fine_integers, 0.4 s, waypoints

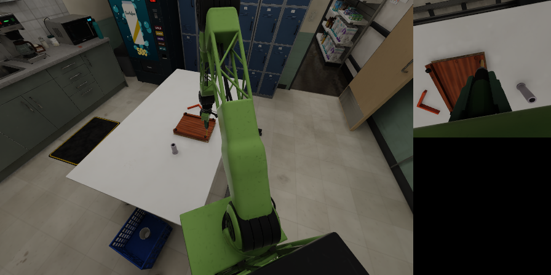R 739 -84 190, 0 0 -100, -84 54 0, 27. Base. Head -19 50. Camera 13 169 964, 61 -21 -77, -33 -94 0
73922,-8369,18960,15077,-27539,-51,2700,0,0,0,-3349,8716

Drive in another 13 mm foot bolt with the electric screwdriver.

74467,-7943,18288,17616,-25982,-50,18,-2,3,2,-3327,8723
